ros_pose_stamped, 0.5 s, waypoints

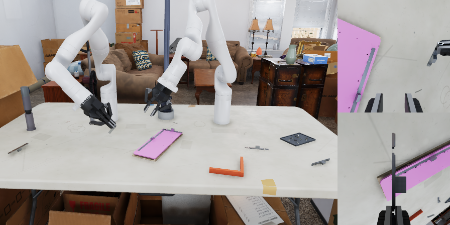R 486 -213 147, -7 67 -74, -75 45 48, 3. L 436 -43 197, 0 -53 -85, 0 -85 53, 26. Camera 1581 91 585, -94 -4 -33, -5 100 0
right_pose: {position: {x: 0.4862, y: -0.2131, z: 0.1467}, orientation: {x: -0.397, y: 0.844, z: 0.340, w: 0.121}}
right_gripper: {position: 0.0032}
left_pose: {position: {x: 0.4363, y: -0.0426, z: 0.1973}, orientation: {x: 0.961, y: 0.001, z: 0.002, w: 0.276}}
left_gripper: {position: 0.0257}

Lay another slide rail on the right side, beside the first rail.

right_pose: {position: {x: 0.4750, y: -0.1438, z: 0.1563}, orientation: {x: -0.182, y: 0.881, z: 0.436, w: 0.026}}
right_gripper: {position: 0.0000}
left_pose: {position: {x: 0.4362, y: -0.0425, z: 0.1973}, orientation: {x: 0.961, y: 0.001, z: 0.002, w: 0.276}}
